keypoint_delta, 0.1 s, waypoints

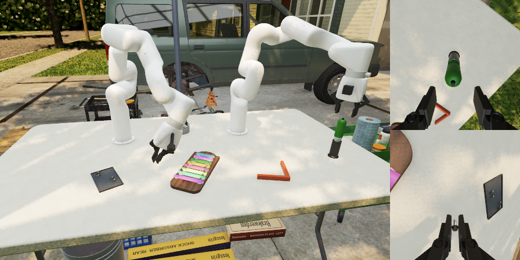R -160 521 884, -47 85 -23, -83 -52 -23, 11. L 674 361 1015, 0 100 0, 64 0 -77, 60. Camera 1360, 0 41 91, 100 0 0

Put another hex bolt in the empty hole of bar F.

R516496498500501510519514509 L500499500
